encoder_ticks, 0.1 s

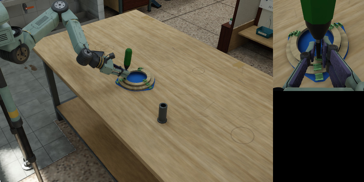R joints -24 106 103 133 148 73 -91, 688 -309 73, 77 -35 -54, -50 -85 -17, 14. Torso joints 575. Base. Camera -43 -1311 927, 49 61 -62, 78 -63 0
1771,3253,3217,3556,3726,2875,1014,14,575,0,0,2048

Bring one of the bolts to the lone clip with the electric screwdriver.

1771,3252,3217,3556,3727,2875,1013,0,575,0,0,2048
